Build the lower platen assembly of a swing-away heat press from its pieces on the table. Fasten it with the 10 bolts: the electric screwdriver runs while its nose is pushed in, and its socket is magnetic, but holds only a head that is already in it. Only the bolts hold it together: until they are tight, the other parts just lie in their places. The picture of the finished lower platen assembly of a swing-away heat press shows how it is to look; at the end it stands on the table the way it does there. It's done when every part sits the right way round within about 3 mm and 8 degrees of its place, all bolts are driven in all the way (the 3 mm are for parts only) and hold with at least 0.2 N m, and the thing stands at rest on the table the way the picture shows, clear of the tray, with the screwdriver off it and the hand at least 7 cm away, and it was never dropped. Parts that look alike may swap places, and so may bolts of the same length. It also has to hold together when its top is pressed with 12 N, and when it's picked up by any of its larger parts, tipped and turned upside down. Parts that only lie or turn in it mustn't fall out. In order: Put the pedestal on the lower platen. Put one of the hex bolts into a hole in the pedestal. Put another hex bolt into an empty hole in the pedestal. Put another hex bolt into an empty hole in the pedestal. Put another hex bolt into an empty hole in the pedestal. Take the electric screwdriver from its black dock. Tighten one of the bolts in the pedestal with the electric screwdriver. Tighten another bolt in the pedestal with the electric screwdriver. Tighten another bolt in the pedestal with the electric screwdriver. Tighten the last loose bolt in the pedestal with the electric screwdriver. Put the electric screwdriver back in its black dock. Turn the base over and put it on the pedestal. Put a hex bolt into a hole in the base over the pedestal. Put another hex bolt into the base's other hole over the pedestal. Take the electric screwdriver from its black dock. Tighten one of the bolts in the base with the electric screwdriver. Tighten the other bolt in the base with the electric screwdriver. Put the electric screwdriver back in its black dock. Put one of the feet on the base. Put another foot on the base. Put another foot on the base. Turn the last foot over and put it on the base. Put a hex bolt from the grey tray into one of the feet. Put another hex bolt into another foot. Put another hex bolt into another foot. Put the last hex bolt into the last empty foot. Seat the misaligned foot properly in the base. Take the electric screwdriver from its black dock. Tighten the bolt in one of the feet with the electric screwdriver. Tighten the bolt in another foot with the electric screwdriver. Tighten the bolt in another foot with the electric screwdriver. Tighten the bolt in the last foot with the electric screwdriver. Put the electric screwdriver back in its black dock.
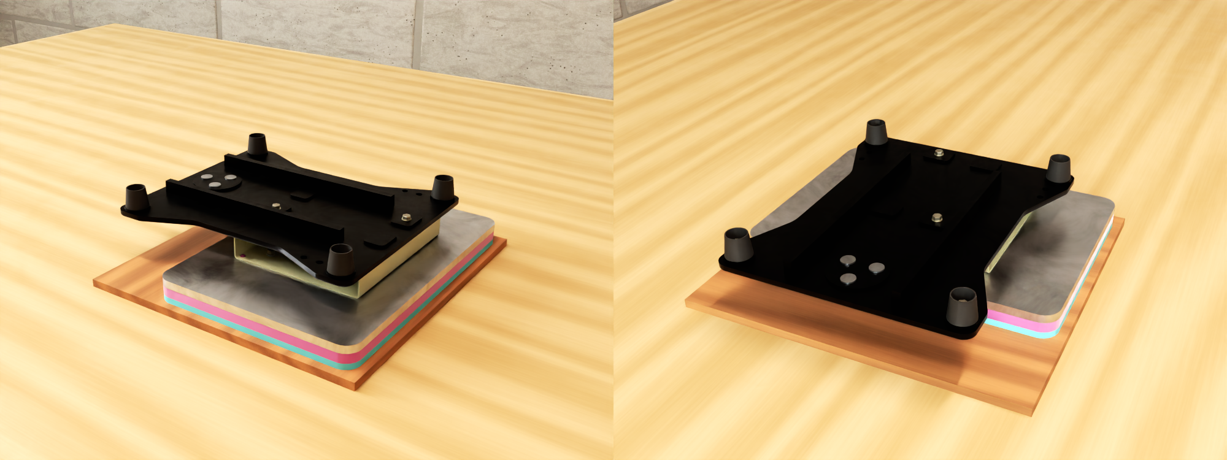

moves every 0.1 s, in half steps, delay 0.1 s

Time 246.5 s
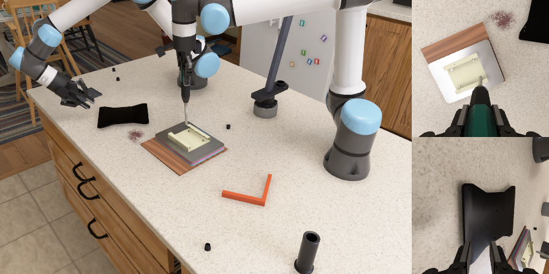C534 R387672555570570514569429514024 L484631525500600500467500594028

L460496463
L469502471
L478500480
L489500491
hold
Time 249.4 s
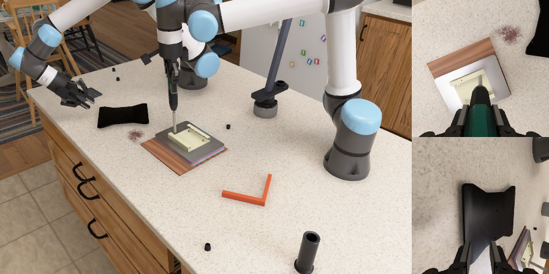C534 R387672555570570514569429514024 L475634517500600501467500594028

L500510500
L500510500
L500510500
L500508500
L500508500
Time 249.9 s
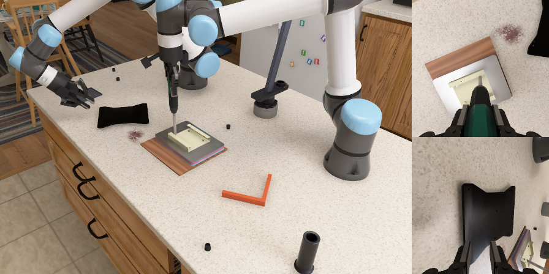C534 R387672555570570514569429514024 L475637517500600501467500594028

L500506500
L500506500
L500506500
L500506500
L500508500
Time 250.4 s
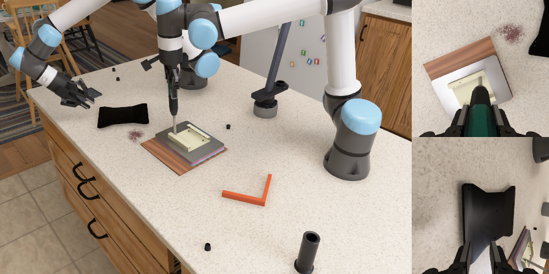C534 R387672555570570514569429514024 L475639517500600501467500594028

L500508500
L500508500
L502510501
hold
hold
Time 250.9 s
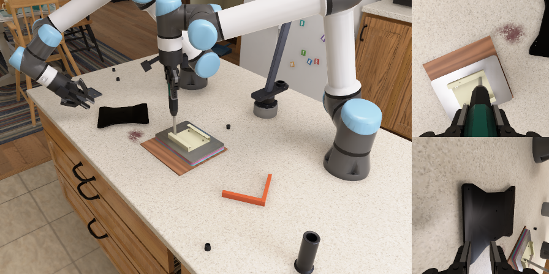C534 R387672555570570514569429514024 L475640517500600501467500594028

hold
L500508500
hold
hold
hold
